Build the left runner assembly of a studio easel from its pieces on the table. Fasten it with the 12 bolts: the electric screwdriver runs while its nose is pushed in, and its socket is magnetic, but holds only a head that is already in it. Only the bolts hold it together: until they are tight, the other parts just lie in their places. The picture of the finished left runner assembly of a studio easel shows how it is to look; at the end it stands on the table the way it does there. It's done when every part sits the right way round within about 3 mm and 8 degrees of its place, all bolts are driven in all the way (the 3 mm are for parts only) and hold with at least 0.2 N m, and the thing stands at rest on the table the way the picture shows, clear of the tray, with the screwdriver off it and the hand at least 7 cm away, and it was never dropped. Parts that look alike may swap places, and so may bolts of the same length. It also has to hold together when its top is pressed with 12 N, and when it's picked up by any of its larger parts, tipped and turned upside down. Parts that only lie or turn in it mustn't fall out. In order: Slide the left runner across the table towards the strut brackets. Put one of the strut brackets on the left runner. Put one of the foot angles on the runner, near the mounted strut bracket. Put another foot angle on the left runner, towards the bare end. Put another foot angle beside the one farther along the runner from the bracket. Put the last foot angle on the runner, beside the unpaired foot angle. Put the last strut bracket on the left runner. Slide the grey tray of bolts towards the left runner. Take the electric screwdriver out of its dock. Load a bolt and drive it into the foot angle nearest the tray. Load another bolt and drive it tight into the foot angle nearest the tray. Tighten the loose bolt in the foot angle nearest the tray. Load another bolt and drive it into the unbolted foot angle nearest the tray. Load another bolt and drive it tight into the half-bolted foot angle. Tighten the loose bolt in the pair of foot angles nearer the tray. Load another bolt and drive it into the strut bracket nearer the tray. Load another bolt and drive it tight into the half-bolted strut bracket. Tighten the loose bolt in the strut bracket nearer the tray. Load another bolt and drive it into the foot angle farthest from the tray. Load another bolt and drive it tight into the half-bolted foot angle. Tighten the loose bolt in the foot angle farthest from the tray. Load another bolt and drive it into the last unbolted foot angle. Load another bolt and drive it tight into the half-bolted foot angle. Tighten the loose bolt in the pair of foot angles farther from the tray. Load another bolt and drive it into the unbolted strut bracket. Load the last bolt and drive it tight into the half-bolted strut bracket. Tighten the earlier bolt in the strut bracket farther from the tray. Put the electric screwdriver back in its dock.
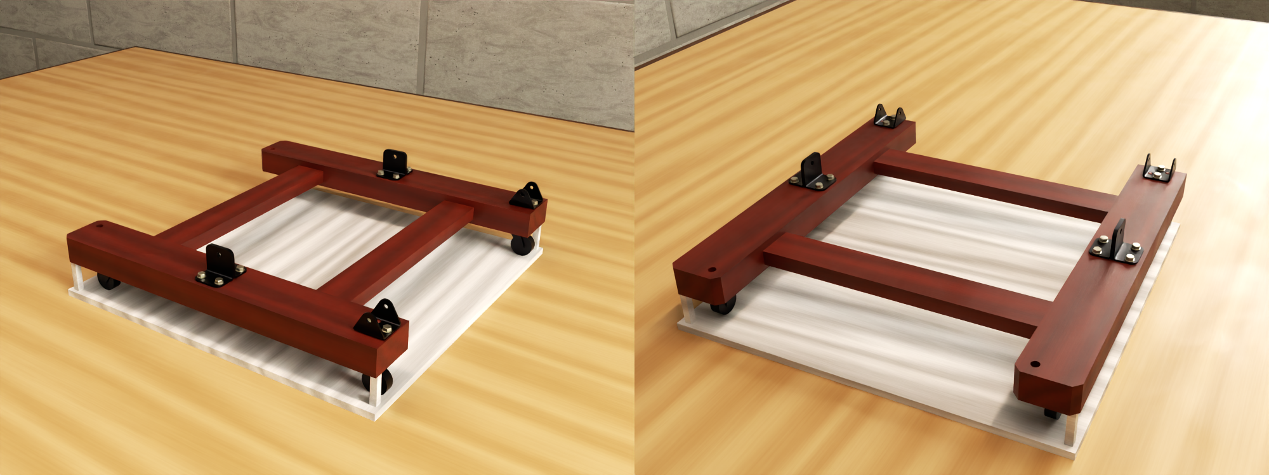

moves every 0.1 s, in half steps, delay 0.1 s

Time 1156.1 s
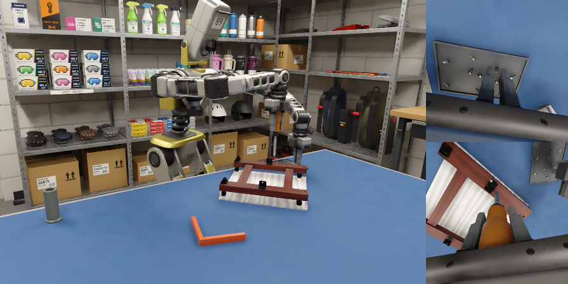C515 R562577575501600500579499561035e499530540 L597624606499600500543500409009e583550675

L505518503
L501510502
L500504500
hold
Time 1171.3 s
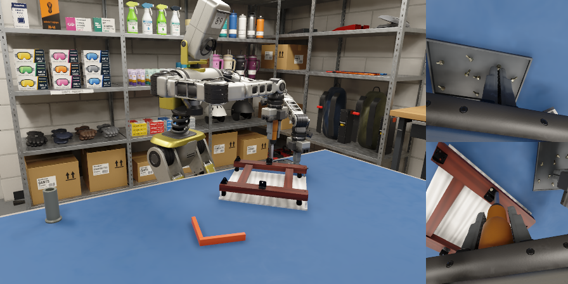C515 R561587578501600500579499561035e499535540 L595628605500600500543500410001e583552673

hold
hold
hold
hold
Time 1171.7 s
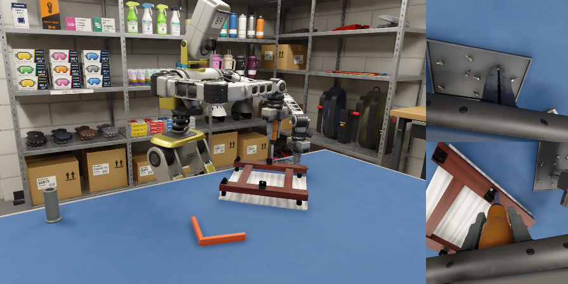C515 R561587578501600501579499562035e499535539 L595628605500600500543500410001e583552673

hold
hold
hold
hold
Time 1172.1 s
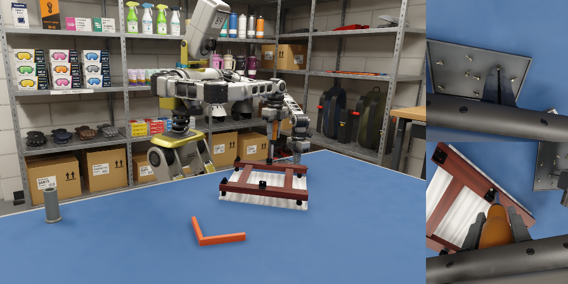C515 R561587578501600501579499561035e499535539 L595628605500600500543500410001e583552673

hold
R499504498
R499498498
R500492497
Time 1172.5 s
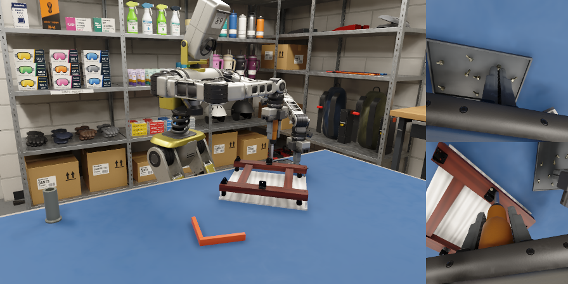C515 R560586578501600500579499561035e499535539 L595628605500600500543500410001e583552673

R499488498
R497482500
R493478501
R487486503
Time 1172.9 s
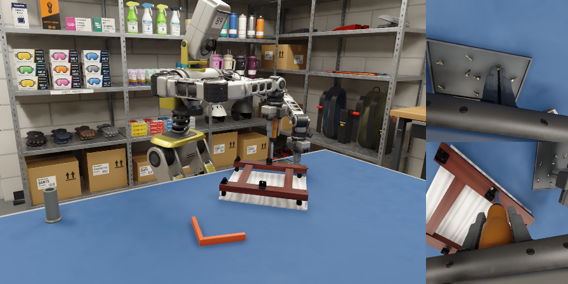C515 R560584578501600500579499561035e499534539 L595628605500600500543500410001e583552673

R483498504
R484502503
R490504504
R494506502
